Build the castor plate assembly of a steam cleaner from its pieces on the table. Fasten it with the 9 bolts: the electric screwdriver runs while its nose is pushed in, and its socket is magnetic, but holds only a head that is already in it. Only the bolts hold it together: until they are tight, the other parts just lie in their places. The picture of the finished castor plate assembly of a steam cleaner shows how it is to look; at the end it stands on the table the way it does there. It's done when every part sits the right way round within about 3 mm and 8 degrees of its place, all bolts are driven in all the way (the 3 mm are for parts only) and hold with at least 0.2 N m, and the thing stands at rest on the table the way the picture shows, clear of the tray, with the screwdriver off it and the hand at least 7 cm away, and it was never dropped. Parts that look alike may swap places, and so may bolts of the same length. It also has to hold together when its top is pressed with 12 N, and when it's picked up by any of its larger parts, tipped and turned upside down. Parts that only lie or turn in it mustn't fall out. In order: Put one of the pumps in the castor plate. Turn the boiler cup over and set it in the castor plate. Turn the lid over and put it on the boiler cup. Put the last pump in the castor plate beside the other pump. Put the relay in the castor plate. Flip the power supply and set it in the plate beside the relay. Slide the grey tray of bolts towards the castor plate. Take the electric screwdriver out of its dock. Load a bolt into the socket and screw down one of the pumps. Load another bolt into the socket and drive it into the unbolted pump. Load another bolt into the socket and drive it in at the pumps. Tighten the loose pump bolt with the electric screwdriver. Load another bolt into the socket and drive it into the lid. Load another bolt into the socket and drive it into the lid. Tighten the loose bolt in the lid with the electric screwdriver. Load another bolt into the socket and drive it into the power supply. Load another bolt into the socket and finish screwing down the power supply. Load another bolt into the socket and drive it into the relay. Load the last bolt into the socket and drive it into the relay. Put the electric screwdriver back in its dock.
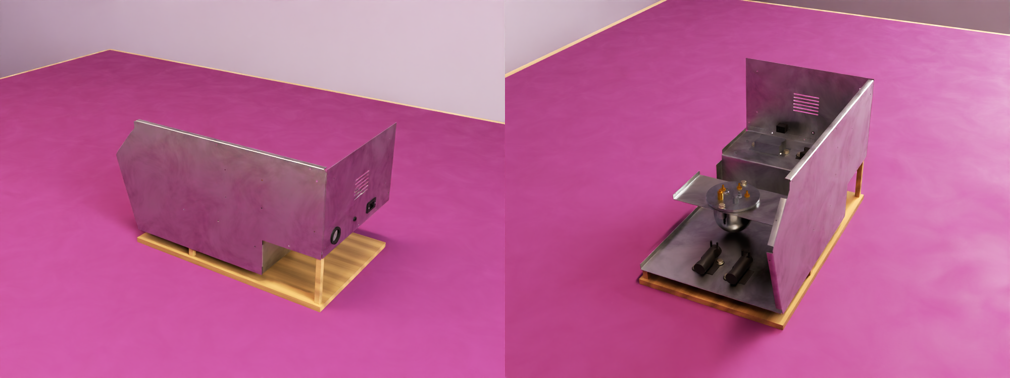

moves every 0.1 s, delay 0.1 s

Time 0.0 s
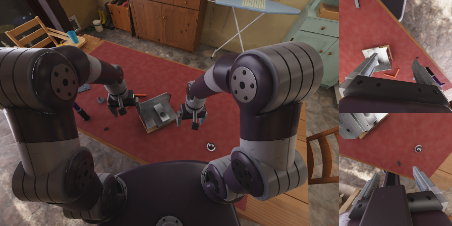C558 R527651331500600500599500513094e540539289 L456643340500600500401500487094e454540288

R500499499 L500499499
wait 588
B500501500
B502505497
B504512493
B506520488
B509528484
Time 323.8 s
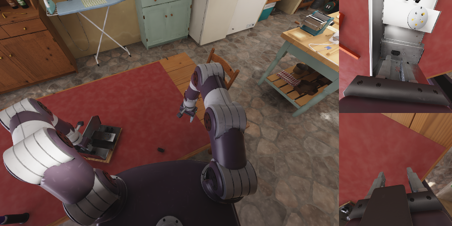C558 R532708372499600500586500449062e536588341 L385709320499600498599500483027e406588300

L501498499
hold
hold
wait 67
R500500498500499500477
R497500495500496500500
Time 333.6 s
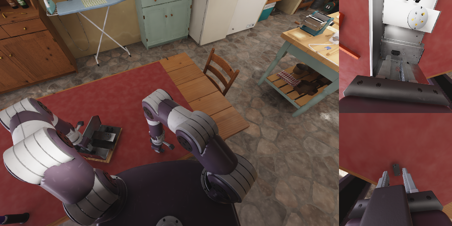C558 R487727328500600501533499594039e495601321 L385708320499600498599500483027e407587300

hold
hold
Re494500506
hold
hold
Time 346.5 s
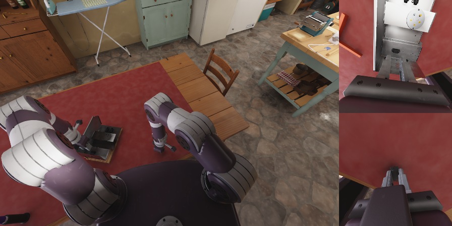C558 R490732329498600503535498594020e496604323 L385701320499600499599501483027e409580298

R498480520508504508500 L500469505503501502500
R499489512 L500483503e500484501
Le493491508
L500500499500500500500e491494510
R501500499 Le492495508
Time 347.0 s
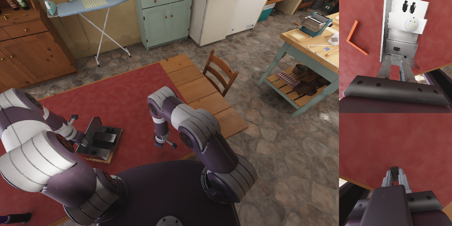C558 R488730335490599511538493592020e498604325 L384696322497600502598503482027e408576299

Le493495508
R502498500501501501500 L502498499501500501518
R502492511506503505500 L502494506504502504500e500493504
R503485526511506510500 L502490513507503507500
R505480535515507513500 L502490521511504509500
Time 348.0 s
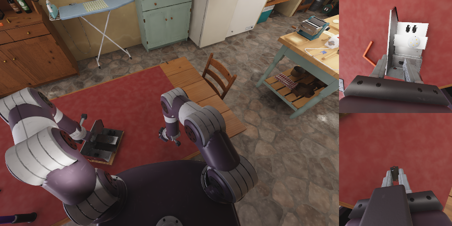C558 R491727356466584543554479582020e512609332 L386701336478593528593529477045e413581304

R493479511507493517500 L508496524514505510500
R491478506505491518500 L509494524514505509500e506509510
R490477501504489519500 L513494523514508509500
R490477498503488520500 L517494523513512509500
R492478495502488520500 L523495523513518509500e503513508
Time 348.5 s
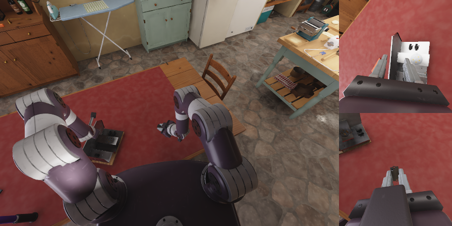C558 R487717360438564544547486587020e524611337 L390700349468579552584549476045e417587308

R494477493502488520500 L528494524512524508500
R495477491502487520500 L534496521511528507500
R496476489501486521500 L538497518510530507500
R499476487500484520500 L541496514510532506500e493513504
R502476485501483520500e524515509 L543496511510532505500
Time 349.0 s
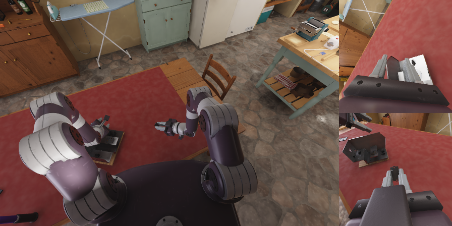C558 R483706357411537528530498596020e536617340 L406699360488563576560566455045e416594311

R505477484501482519500 L545496508511531503500e492515504
R508477482500481519500 L546495506513531502500
R509478483501481516500 L547493502514532501500
R509483484501483513500 L547495497515531501500
R506487488501487509500 L545494492516531500500e492522505
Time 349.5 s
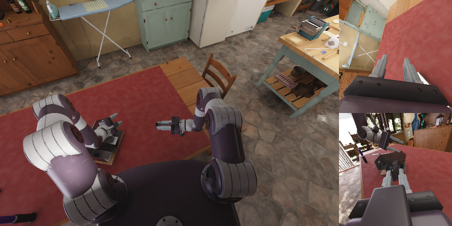C558 R486692349400507499499501600020e545620342 L429694364529546584527580446045e413600312

R504491491500491506500 L545494489516531499500
R502495495501495503500 L543494487517531498500
L541493484518531497500
L539493480518531496500e499525509
L537494477518531496500
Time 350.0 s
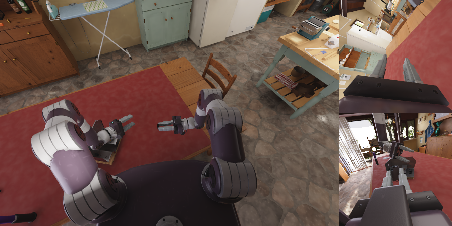C558 R488689346401500487487499599020e546621343 L452691358572522566505593464045e412611316

L532495476518531497500
L529495475518531497500
L526497477516527497500
L523498480513523497500
L521499486509516498500e513509512
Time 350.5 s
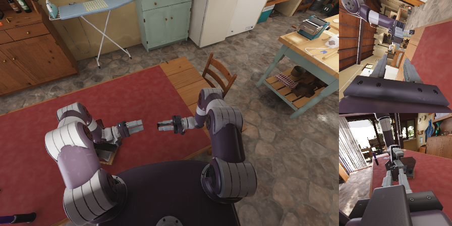C558 R488688346401500487487499599020e546620343 L467688347597503526499600492045e417619320

L520499492506510499500
L516498496503505500500
L511498499
L506499499
hold
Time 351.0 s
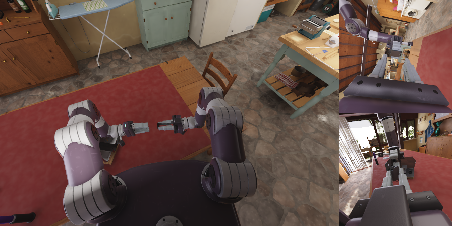C558 R488687346401500487487499599020e546619343 L475686344599500513500600500045e422619324

hold
hold
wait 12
L504499499
L509498499
L516498500
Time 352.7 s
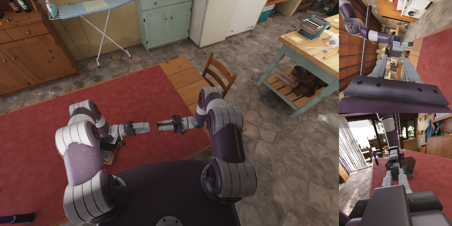C558 R488687346401500487487499599020e546619343 L476686344599500513500600500045e424619324

L521498501501500499500
L522499500
L519499499
L514499500
L509499500
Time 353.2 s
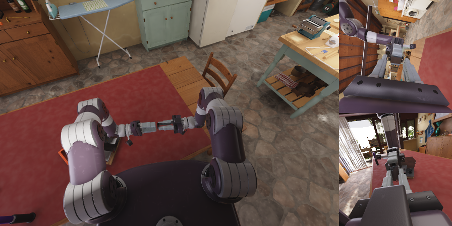C558 R488687346401500487487499599020e545619343 L486686345599499513501600501045e431619327

L504499499
L501499499
hold
L500499499500500500460
L500499499500500500460
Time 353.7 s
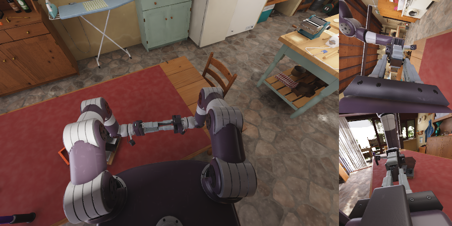C558 R488687346401500487487499599020e546619343 L488686345599499513501600500044e432619327

L500498499500500500468
hold
hold
hold
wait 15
R500501499500500499515
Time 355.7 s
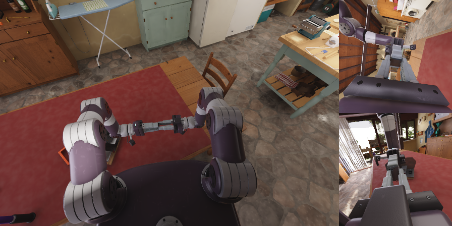C558 R488686346401499487487499599020e546619343 L487686345599500513500600500031e432618327

R500501499500500499514
hold
R500499499500500500500
R502499499 L498500499
R507499500 L494501499
R512499503500502499500 L488501499499498500500
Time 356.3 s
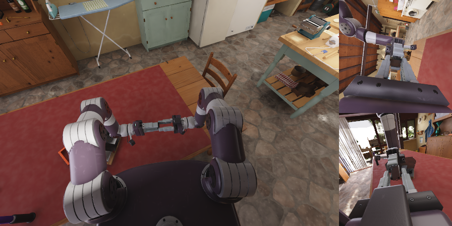C558 R488687346401500487487500599034e547619343 L487686345599500513500600500031e431619327

R516499507499506498500 L482500501496495501500
R518499512498511496500 L478500505493491501500
R520500519497517493500 L475502510489485502500
R520501526497522490500 L474503514486480503500
R518501529497525488500 L473504518483476504500
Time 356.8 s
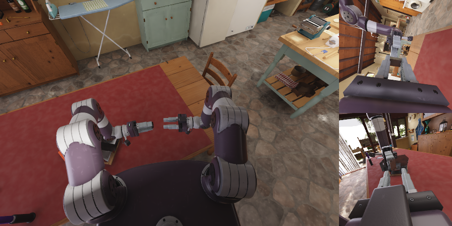C558 R497687353400507507507503600034e555613342 L476687348596504529499599488030e422616323

R518501531496526486500 L473505519481474504500
R521502531496525485500 L470506517481473504500
R525503530496524484500 L466508515481472504500
R528502527495523484500 L464509514481472504500
R530502524495523485500 L462509512480472503500
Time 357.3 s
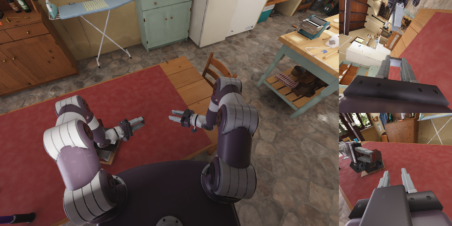C558 R509689369418533546550502587034e556599340 L460691358572526565507590456030e417606320

R531502520495522485500 L461508508481472503500
R532502518495521485500 L459508505482472502500
R534501515494521485500 L457508503483471502500
R535500512494521486500 L455508501483470501500
R536499508493521487500 L453507496483469500500
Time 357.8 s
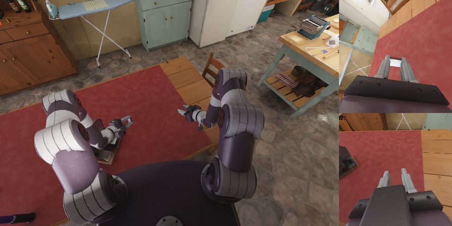C558 R526690379452556567578493562034e553588337 L439696361534552578532572439030e417596318

R536499506493521489500 L453507492484469499500
R535500504492521490500 L455507490485469499500
R534501501492520491500 L458507487487468498500
R532501497491519492500 L462507483488468497500
R529501494489517494500 L465506479488470496500
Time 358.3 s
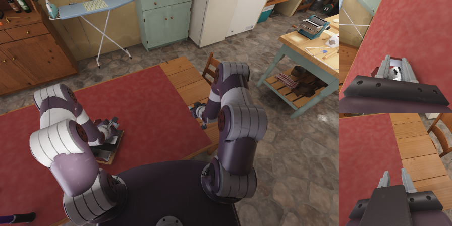C558 R544690381488571569593485532034e551580334 L415700356494572569567554449030e418589317

R524500491488514495500 L469504476487472496500
R519500488487510497500 L473503474487475495500
R514501485485506499500 L478504473487480494500
R512501483484504500500 L483505472486485493500
R510500480483503501500 L487505472485489493500
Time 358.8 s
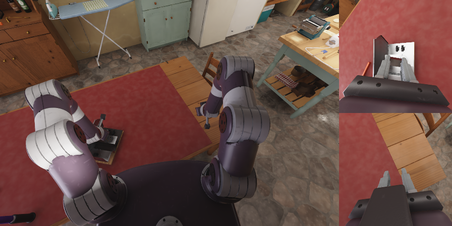C558 R554691375503586552597485518034e552573332 L401703343477586545588538473030e415583314

R508500478483503501500 L491505472485492492500
R507499478483503501500 L494504472485494491500
R507499479483503502500 L495504471486494490500
R508500478482502502500 L497504471486494490500
R508500478483502502500 L499504473486495491500
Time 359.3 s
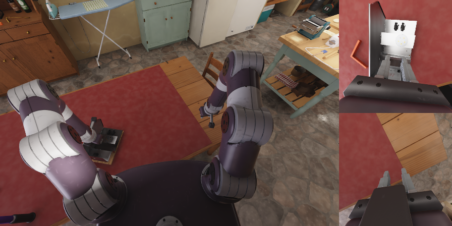C558 R559691364503597524599493515034e555569331 L397706329487598518596516479030e409581310

R507499481485502502500 L500503477488496492500
R506500484488502502500 L500502481491497493500
R504501488491501501500 L501501487494498495500
R501500492495501501500 L501500491496499497500
L501500495
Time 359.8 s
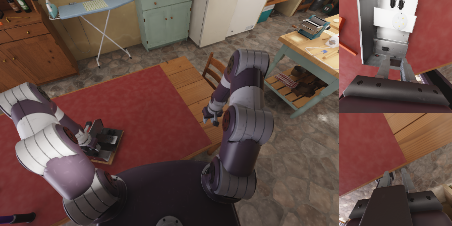C558 R561692356500600502599499513034e557569331 L397707319499600501599501484031e406581308

R501499498499500500500
L501499499500500500500
hold
L500499499
hold
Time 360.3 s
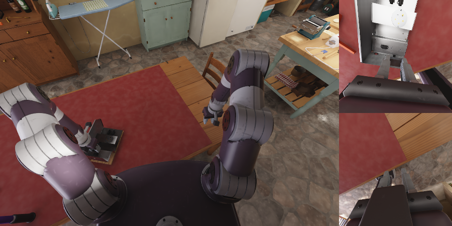C558 R561692356500600500599500513034e557569331 L397707318500600500599500484030e406581308

hold
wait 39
L501503499
L501510499
L501521498499500500500
L502533496
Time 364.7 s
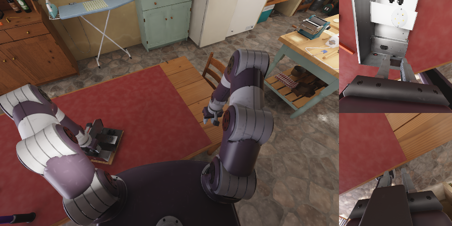C558 R561692356500600500599500513034e557569331 L397712318500600499599500484030e405586309

L501537497
L500534499500500501500
L500524501
L501513501
L501505501
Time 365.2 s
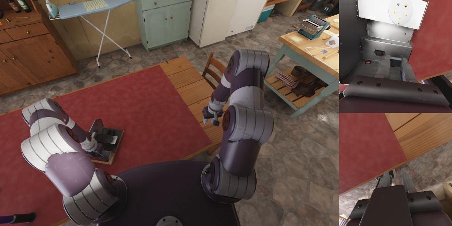C558 R561692356500600500599500513034e557569331 L398727318500600498599500484030e405601310

hold
hold
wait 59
L500502500
L501505500
L501508500
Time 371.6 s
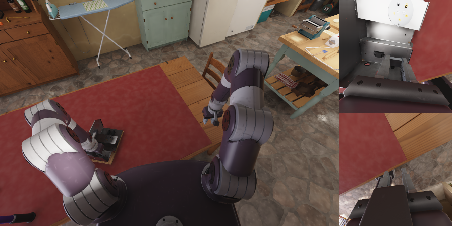C558 R561692356500600500599500513034e557569331 L398729318500600498599500484030e405603310

L501509499
L500509499
L500507499
L500505499
L499503499
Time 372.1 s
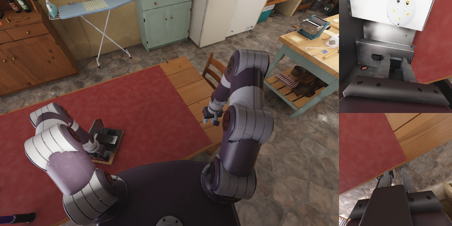C558 R561692356500600500599500513034e557569331 L398733318500600498599500484030e405607310

hold
hold
hold
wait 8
L500502499
L500500499
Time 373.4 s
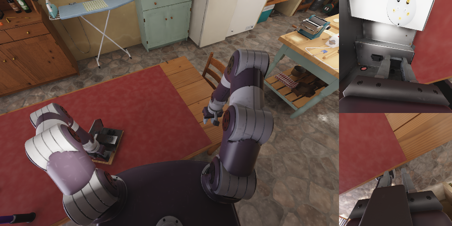C558 R561692356500600500599500513034e557569331 L397733318500600498599500484030e405607310

L500498499
L500496499
L500496500
hold
hold
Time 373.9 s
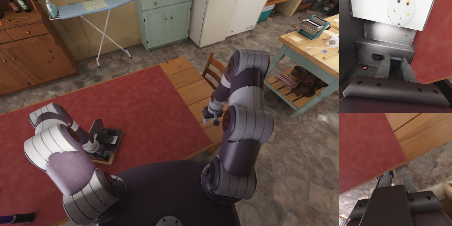C558 R561692356500600500599500513034e557569331 L398732318500600498599500484030e405606310

hold
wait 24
L500502499
L500503499
L500503500
L500501500
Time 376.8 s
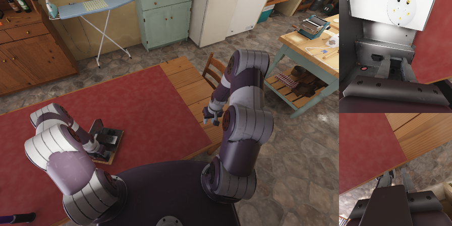C558 R561692356500600500599500513034e557569331 L397733318500600498599500484030e405607310

hold
hold
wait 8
L500500499500500500515
L500500499500500500508
hold
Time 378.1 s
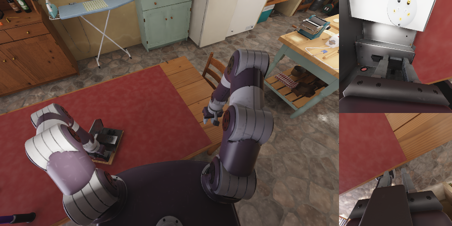C558 R561692356500600500599500513034e557569331 L397734319500600498599500484044e405608310

L500497499
L500493499
L501484499e499485502
L502473500
L502470500
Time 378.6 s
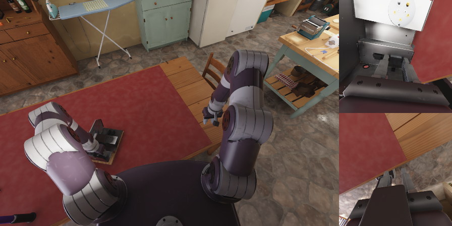C558 R561694356500600500599500513034e557571332 L397730319500600498599500483038e405603310

L501474499
L500481499
hold
L501498498
hold
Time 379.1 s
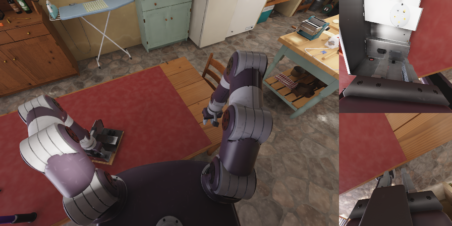C558 R561694356500600500599500513034e557571332 L398722319500600498599500484038e406596310

hold
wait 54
R500499499 L500498500
hold
Re499502494
hold
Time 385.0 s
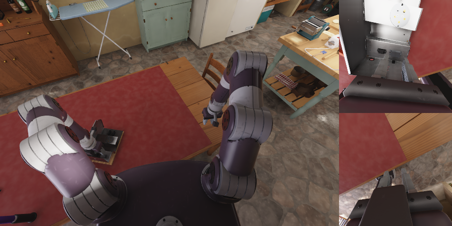C558 R561694356500600500599500513034e557571332 L397721319500600498599500484038e406596310

Re498504489
R501497500e498504489
Re498506488 Le505502495
Re498505489
R500500499e498507488 L501499499
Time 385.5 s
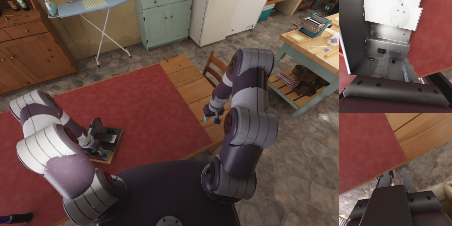C558 R561684356500600501599500513034e556564326 L397713319499600498599500484038e407587308

Re498507488
Re498508489 Le505503495
Re498507489
Re498507490
R501500499 L500500499
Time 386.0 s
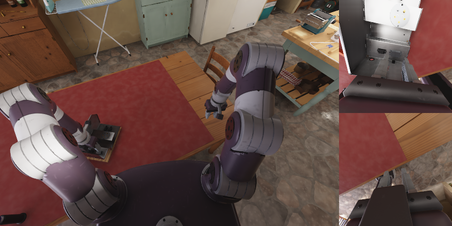C558 R561674356500600501599500513034e555557320 L398702319499600498599500484038e410577305

Re499506494 Le504503496
hold
R500501499 L501501499
R500499499
hold
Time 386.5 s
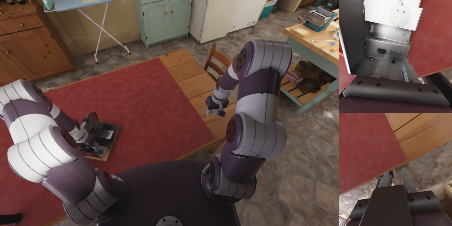C558 R561670356500600500599500513034e555555318 L397698319500600498599500484038e411574304

hold
hold
hold
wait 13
L501491498
L501476497
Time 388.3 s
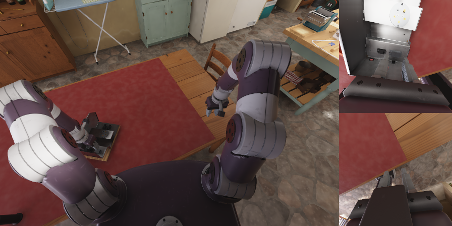C558 R561671356500600500599500513034e555555318 L398698319500600498599500484038e411573304

L500465498
L500462499
L500471500
L500485500
hold
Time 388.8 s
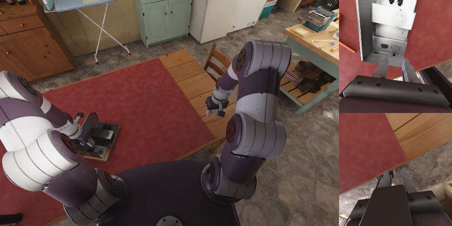C558 R561671356500600500599500513034e554555318 L397683319499600498599500484038e416562298

hold
hold
hold
B499502500
B497507500
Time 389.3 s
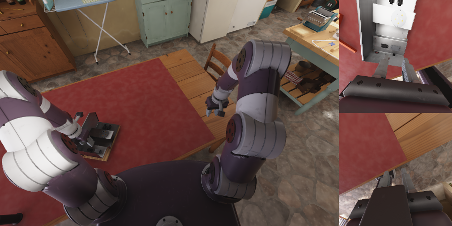C558 R561671356500600500599500513034e554555318 L397683319500600498599500484038e415562298

B495512500
B493518500
B491523500
B489529500
L499500499 B487533500
